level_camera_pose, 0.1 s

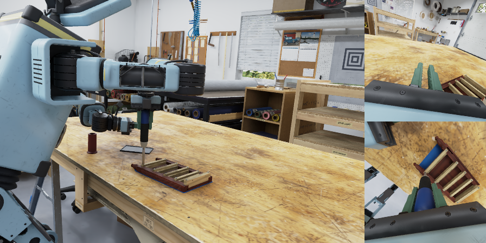R -132 257 1184, 0 100 0, 98 0 22, 32. L -137 293 1351, 97 7 22, 22 -2 -98, 14. Base. Camera 447, 1 19 98, 100 -6 0
R467564546500600500598500522032 L466573588597507522522498402014 B500500500

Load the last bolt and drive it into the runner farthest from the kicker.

R467565546500600500598500522000
